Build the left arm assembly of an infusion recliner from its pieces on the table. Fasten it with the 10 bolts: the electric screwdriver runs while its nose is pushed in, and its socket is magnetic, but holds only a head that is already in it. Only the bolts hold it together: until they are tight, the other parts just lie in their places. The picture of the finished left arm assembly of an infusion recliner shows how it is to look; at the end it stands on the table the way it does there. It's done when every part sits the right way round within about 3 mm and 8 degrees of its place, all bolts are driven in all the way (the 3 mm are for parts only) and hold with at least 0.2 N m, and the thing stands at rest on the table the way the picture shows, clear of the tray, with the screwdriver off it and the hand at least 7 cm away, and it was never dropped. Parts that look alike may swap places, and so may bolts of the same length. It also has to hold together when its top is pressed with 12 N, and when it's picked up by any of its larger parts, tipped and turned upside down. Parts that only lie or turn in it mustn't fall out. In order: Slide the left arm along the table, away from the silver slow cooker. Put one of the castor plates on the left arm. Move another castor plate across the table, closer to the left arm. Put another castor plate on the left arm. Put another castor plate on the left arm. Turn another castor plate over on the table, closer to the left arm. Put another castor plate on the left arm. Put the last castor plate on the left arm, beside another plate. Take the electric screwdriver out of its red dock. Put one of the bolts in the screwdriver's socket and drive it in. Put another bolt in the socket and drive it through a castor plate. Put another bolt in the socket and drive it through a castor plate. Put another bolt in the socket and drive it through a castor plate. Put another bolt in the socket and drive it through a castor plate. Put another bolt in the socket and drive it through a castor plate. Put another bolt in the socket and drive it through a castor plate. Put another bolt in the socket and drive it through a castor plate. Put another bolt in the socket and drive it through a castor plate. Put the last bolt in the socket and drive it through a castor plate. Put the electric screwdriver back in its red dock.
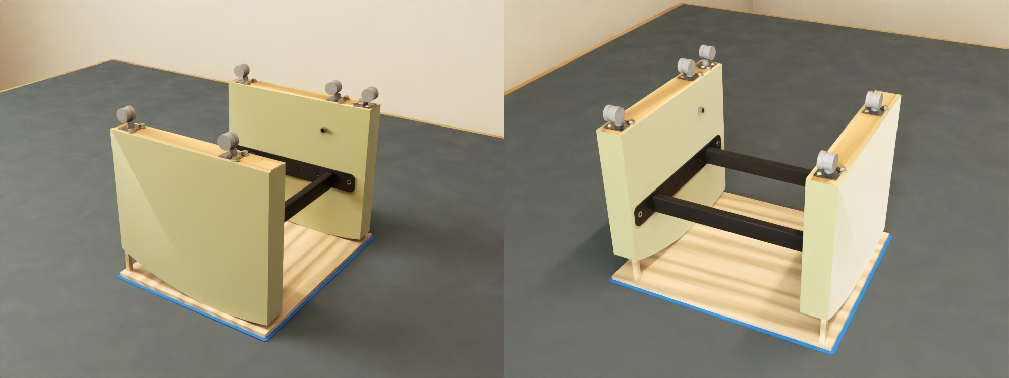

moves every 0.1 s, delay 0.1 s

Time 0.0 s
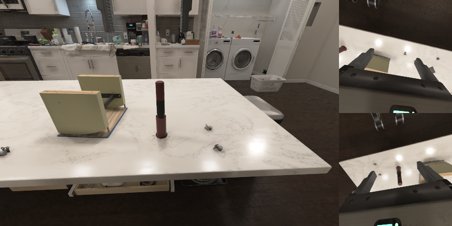C531 R491505317500600500400500495110e541484277 L390510307500600500400500496110e395488243 E497530

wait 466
R500496500e500496500 L500496500
R500491500e500491500 L500491500e500491500
R500487500e500486500 L500486500e500486500
R500482500e500482500 L500482500e500482500
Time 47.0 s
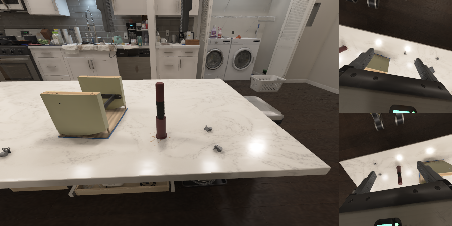C531 R491505317500600500400500495110e541484277 L390510307500600500400500496110e395488243 E497530

R500477500e501477500 L500478500e499477500
R500474500e501473500 L500474500e499473499
R500471500e501469501 L500471500e499469499
R499468500e502464502 L500468500e497466499
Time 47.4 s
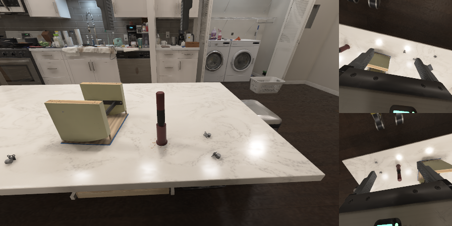C531 R491504316500600500400500495110e541484277 L390509307500600500400500496110e395488243 E497530

R499465500e504459503 L500465500e495462499
R499464501e506455506 L500464501e492458498
R499463501e508451510 L500464501e489454496
R498463502e509448513 L500465501e484452495
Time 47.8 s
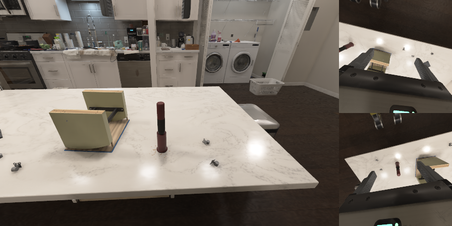C531 R492500316497600502400498495110e539482274 L390504307500600501400500496110e398485244 E497530

R498463502e511445517 L500466501e479452495
R497465503e512444520 L500467501e475451494
R498457503e512437521 L500468502e467449495
R498445503e512425521 L499466503e461442495
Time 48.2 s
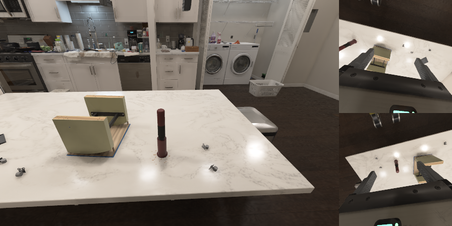C531 R492497316496600504400496495110e538481272 L390497307499600505400500496110e404481244 E497530

R497437502e512417521 L499459503e460435495
R498431502e512410521 L499453503e460428495
R498428503e512407521 L499449503e460425495
R498427503e512406521 L499448503e460424495
Re512406521 Le460424495
Re512406521 Le460424495
Re512406521 Le460424495
Re512406521 Le460424495
Re512406521 Le460424495
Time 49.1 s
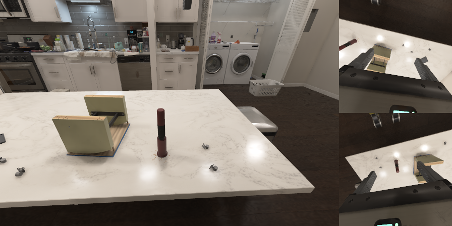C531 R492497316496600504400496495110e538481272 L390497307499600506400499496110e404481244 E497530

Re512406521 Le460424495
R496427502e511406520 L498448501e459424494 B500500505
R493427502496499495500e507406519 L495448498494499499500e458425491 B500500513
R488427501496497495500e501406517 L491448492494497499500e455426486 B500500521
R483427501496496495500e495406515 L486448486494496499500e453427481 B500500529
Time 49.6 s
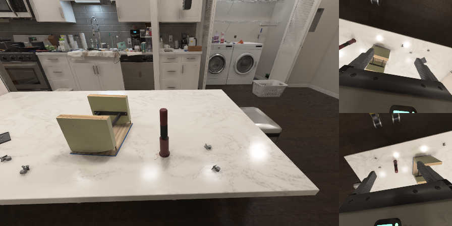C531 R492497316496600504400496495110e539481272 L390497307499600505400499496110e405481245 E497530

R478427500496494495500e487407513 L482448480494494499500e452427475 B500500537
R472427499496493495500e480407509 L477448474494493498500e450427469 B500500544
R467427498496491495500e472408506 L473448468494491498500e449427464 B500500551
R463427498496490495500e464408502 L469448463494490498500e448427459 B500500557
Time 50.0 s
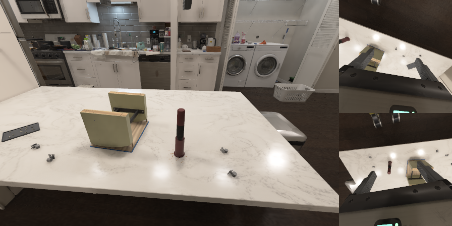C531 R492497316496600504400496495110e539481271 L390497307499600506400499496110e405481246 E497530

R458427497496489495500e456409497 L466448457494489498500e448427454 B500500563
R453426495496487495500e447410491 L463448453494488498500e447427450 B500500568
R435424479500476493500e433410480 L466454454492489497500e447429452 B500500572
R432425479500475493500e430411479 L467459457491489497500e446430453 B500500575
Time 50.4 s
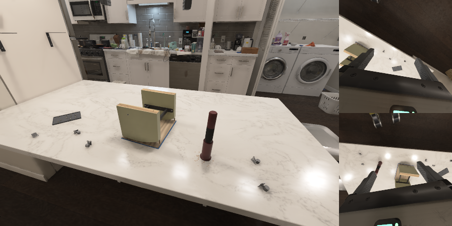C531 R491496315495600505400495493110e540481271 L388494304498600508400499493110e405480244 E497530

R446441484497481488500e449413492 L463458451491488497500e446430450 B500500578
R461457495491488486500e464416505 L469462456490489496500e445432454 B500500580
Re466416507 L472466462e445433456 B500500581
Re465416507 Le445434461 B500500581
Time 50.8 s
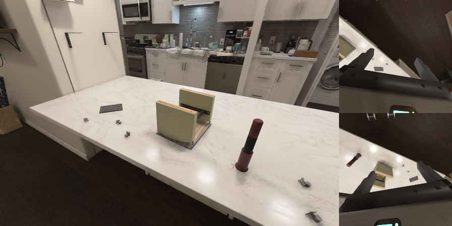C531 R484489312489599512402491483110e531480265 L384491299496599511401498489110e405479241 E497530

R461459497e465416507 L476472468e445434464 B500500580
Re465416507 L477472469e445434464 B500500578
R463458497e465416506 L479471471e445434465 B500500575
R463458496491489485500e465415506 L479471472e445434467 B500500572
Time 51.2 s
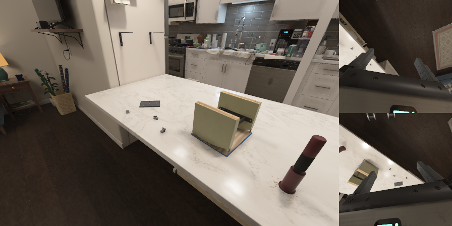C531 R484489312489599512402491483110e531480265 L384491299496599511401498489110e405479240 E497530

R463458495491488485500e465415505 L481471475487493495500e445434469 B500500568
R465457496491489485500e467414505 L483471478487494495500e445434472 B500500563
R477458504487496488500e477413513 L486471483487495495500e446434476 B500500558
R489459513486502487500e487412520 L488471487487496495500e446434480 B500500552
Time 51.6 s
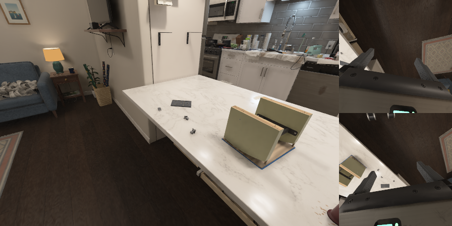C531 R484489312489599512402491483110e531480265 L384491299496599511401498489110e405479239 E497530

R493459514486503487500e496412525 L492471492487498495500e447434485 B500500544
R498459515486505488500e505411530 L496471498487499496500e447434490 B500500537
R503459516486506488500e513410533 L500471504487500496500e449434495 B500500530
R508459517486508488500e520410536 L504471510487502496500e450434501 B500500522
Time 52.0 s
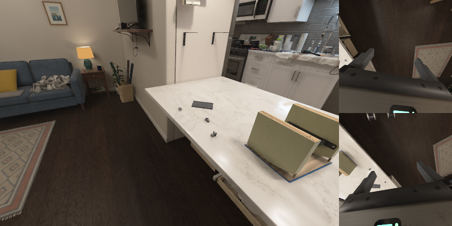C531 R484489312489599512402491483110e530480266 L384491299496599511401498489110e405479238 E497530

R514459517486509488500e527409539 L509471516487503496500e452433507 B500500513
R520459518486511488500e535408541 L514471523487505496500e455432512
R524459519486512488500e541408542 L519471529487507496500e457431517 B506500500
R527459519486513488500e544407543 L521471532e458431520 B516500500
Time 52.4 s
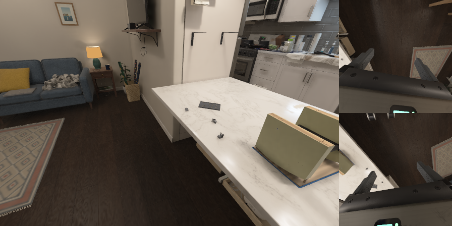C531 R484488312489599512402491484110e530480266 L384491299496599511401498489110e405479237 E497530

R523464519e542409544 L522472535487508496500e459431521 B527500500
R519467519e540411545 L521473536e459431522 B537500500
R516469517484509486500e537413547 L522472535e458431523 B545500500
Re535414547 Le459431523 B553500500
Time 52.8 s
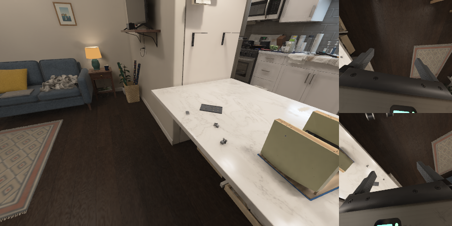C531 R488486313487598514401489488110e533479263 L384491299496599511401498489110e405479235 E497530

Re536414547 L522472535e459431523 B559500500
Re536414547 Le459431523 B563500500
Re536414547 Le459431523 B565500500
Re536414547 Le459431522 B565500500
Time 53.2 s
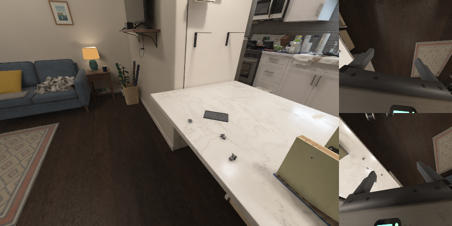C531 R488486313488598514401489488110e533479262 L384491299496599511401498489110e405479234 E497530

Re536414547 Le459431522 B563500500
Re536414547 Le458431522 B559500500
R514470514484508486500e536414547 Le458431522 B554500500
Re536414547 Le458431522 B548500500
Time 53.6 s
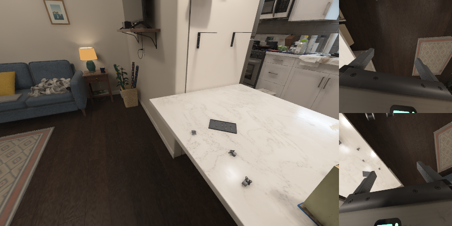C531 R488486313488598514401489488110e533479262 L384491299496599511401498489110e405479234 E497530

Re536414547 Le458431522 B540500500
Re536414547 Le458431522 B530500500
R514469513e536414547 Le458431522 B519500500
Re536414547 Le458431522 B508500500
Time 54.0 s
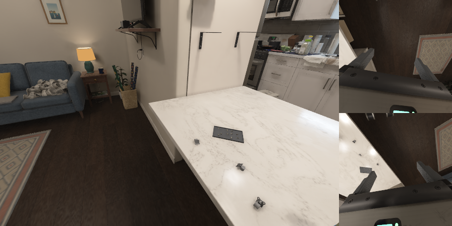C531 R488486313488598514401489488110e532479264 L384491299496599511401498489110e405479236 E497530

R515469513e536413545 L523471533e459430523 B502500497
R517469513484509486500e539412545 L526471536488509496500e461430525 B501500490
R521470516484510486500e544411546 L530471542487510496500e463429529 B503500482
R519475515483509486500e543413546 L535471549487512496500e466428534 B506500473
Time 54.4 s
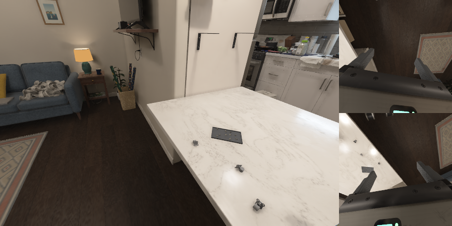C531 R491484314487598515401488492110e534479266 L384491299497599511401498489110e405479237 E497530

R515479513482508485500e543414547 L539472554487513496500e470427539 B508500466
R509482512482504485500e538416547 L539475553485512496500e472426540 B510500458
R506484509482504484500e538417547 L539476553485513496500e475424541 B511499452
R512483510482505484500e543416546 L544476558485514496500e478424546 B512499445
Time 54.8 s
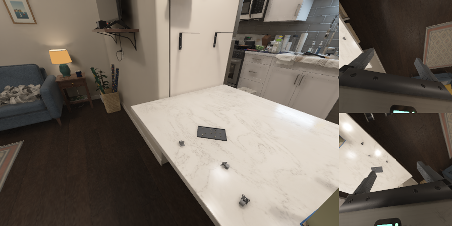C531 R497483315487598515401487499110e539477266 L388490303496599514400497493110e405479237 E497530

R511486512484504487500e541422545 L531484541482508497500e479426531 B512499439
R503489507487503488500e537433542 L511489520483504497500e480432516 B514499434
R501489502490502490500e535442537 L505490512486503497500e482439511 B515499430
R503493504491502492500e532450533 L507493514e485446509 B515499426
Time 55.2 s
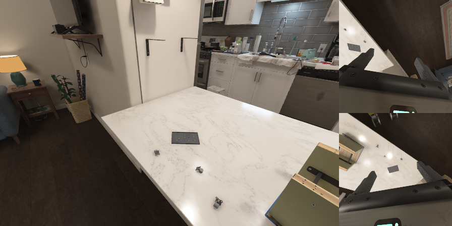C531 R502491316494600507400494506110e544479269 L400496317500599510400499506110e406484249 E497530

R505495505493502494500e530458528 L508495514490502500500e487454507 B516499423
R504496502e526465522 L506496509e489461504 B516499421
R502497501497501497500e522472516 L504497506495501500500e490468500 B517499420
R501499501e517478511 L503499505497501499500e491476498 B517499419
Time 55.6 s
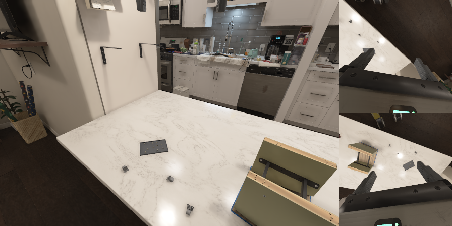C531 R505499317499600501400499508110e550481274 L403505321500600502400500509110e405486253 E497530

R501499501499501499500e511486507 Le492486498 B517499419
L500500501500500500500 B516499421
R499500499 L499499498 B516499423
R498500499500499500500 L498499497 B516499426
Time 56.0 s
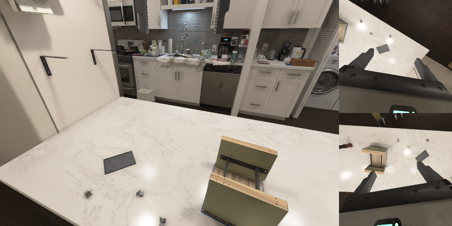C531 R505506317500600500400500510110e554482277 L403511322500600500400500510110e403486252 E497530

R497499500 L497499497500499500500 B515499429
R496499500500498500500 L496499495 B514499433
R495499499 L494499493500498500500 B513499439
R493499499500498500500 L493499492 B511499445
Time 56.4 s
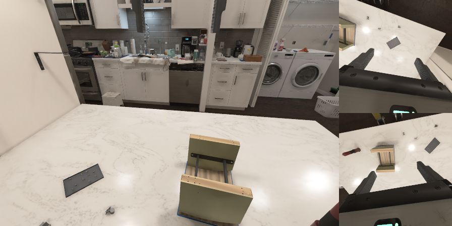C531 R503505317500600500400500507110e553482277 L402511320500600500400500508110e402486252 E497530

R491500500500498500500 L491500492500498500500 B510499451
R491500500500497500500 L490500490500497500500 B509500457
R490500500500497500500 L490499489501497500500 B507500465
R488500499500497499500 L489500489501497500500 B506500472
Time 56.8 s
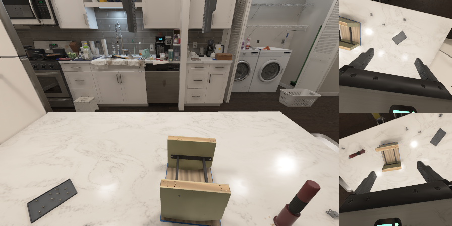C531 R500505317499600500400499504110e550483277 L398511316500600500400500504110e400487250 E497530

R488499498501497499500 L489500487500496500500 B504500480
R488500500501496500500 L488500487499496500500 B502500489
R488500499500496500500 L488499486500497500500
R488499498500497500500 L489499487500497500500
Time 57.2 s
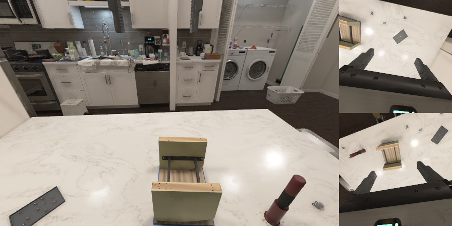C531 R494505317500600500400500498110e546484278 L393511311500600500400500499110e397487247 E497530

R491499499500498500500 L492500490
R496500500 L496500495500499500500
L499500499500499500500
R500500500
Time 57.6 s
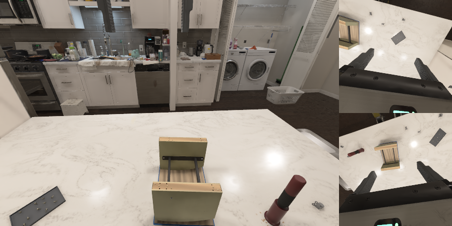C531 R491505317500600500400500496110e542484278 L390510307500600500400500496110e395488243 E497530

hold
R499500500
L500500499
hold
